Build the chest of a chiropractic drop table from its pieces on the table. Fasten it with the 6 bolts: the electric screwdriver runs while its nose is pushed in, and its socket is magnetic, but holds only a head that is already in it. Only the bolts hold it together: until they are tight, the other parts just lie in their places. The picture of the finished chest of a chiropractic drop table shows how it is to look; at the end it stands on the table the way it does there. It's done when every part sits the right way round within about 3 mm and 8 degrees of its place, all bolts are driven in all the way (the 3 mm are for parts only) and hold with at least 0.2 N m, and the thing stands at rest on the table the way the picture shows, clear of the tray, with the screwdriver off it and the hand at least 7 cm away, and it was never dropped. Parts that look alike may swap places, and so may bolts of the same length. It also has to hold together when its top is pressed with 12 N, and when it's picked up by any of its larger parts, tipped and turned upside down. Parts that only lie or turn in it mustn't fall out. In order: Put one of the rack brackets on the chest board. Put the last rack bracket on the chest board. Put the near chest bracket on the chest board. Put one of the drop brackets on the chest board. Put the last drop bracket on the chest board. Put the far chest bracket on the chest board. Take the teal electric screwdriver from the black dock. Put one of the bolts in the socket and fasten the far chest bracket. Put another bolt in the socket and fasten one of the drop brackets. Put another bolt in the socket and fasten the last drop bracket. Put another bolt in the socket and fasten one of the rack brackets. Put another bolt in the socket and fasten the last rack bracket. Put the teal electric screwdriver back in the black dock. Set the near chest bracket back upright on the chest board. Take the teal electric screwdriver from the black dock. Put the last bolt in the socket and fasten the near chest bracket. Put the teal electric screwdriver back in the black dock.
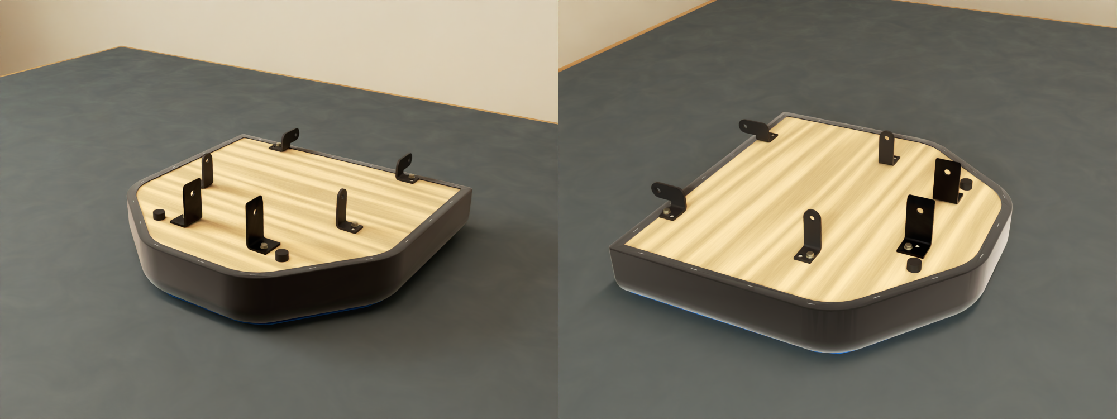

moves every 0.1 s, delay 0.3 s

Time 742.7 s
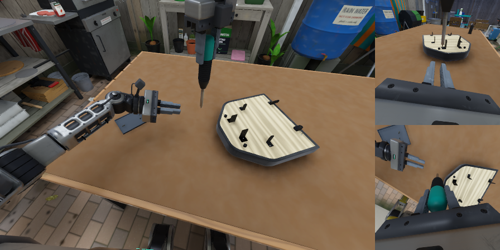C550 R515547347499600500577500564035e566494294 L488596350594534509500524403015e401571282 E504550

R540505499e529500490 L466508510513514530503
R533511498 L465508509511516530500
R523516498 L465509509509518530495
R514520499 L465511508507519530500
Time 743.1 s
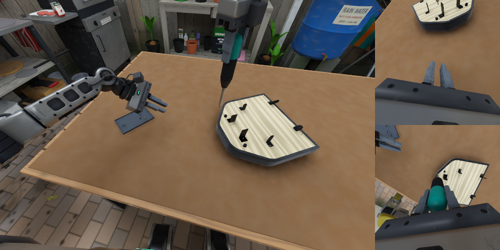C550 R533548347499600500577500564035e580494290 L474600354570571507469539413015e399559289 E504550

R507518500 L465512508505519529500
R503515499 L466515509503519527500
R501511499 L471517508501517524500
R500507500 L479520506500513518500
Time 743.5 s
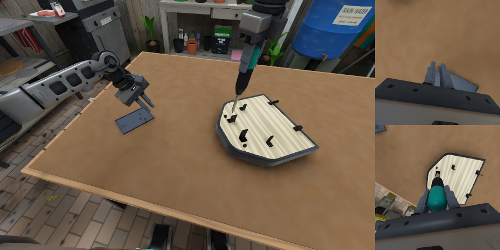C550 R541555346499600500577500564035e585497288 L460604357539592503436529429013e401553294 E504550

R499503500 L486520503500508511500
R499501500 L493516502500504506500
R499500500 L498510501
L500505500
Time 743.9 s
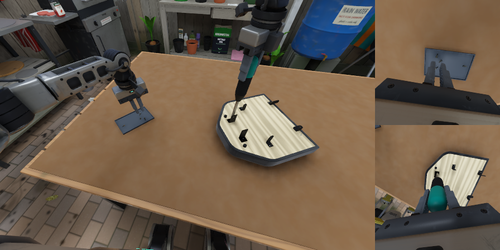C550 R542561346499600500577500564035e586499289 L447612361503600500414503450013e408550299 E504550

hold
hold
hold
hold
